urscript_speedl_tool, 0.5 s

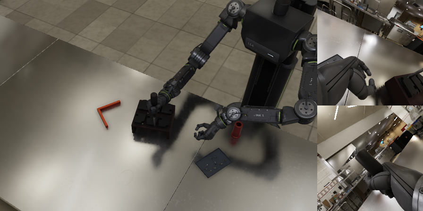R -18 1084 871, 9 -7 -99, -99 -13 -8, 0, tips 29 55 86, 16 30 60, 4 28 60, -8 25 56, -18 24 54. L 165 1222 872, -79 49 37, 26 -28 92, 2, tips 15 -29 90, 15 -51 92, 6 -37 62, -8 -34 55, -18 -33 50. Base. Camera 1326, 0 76 65, 100 0 0

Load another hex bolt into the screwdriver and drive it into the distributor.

speedl(in_tool([-0.012, -0.003, 0.001, 0.00, 0.00, 0.00]), a=5) # right
rq_move(255) # right
set_thumb([-0.002, 0.002, -0.002]) # right
set_index([0.000, 0.000, 0.000]) # right
set_middle([0.000, 0.000, 0.000]) # right
set_ring([0.000, 0.000, 0.000]) # right
set_little([0.000, 0.000, 0.000]) # right
speedl(in_tool([0.000, 0.000, 0.000, 0.00, 0.00, 0.00]), a=5) # left
rq_move(247) # left
set_thumb([0.000, 0.000, 0.000]) # left
set_index([0.000, 0.000, 0.000]) # left
set_middle([0.000, 0.000, 0.000]) # left
set_ring([0.000, 0.000, 0.000]) # left
set_little([0.000, 0.000, 0.000]) # left
set_base([0.000, 0.000, 0.000])
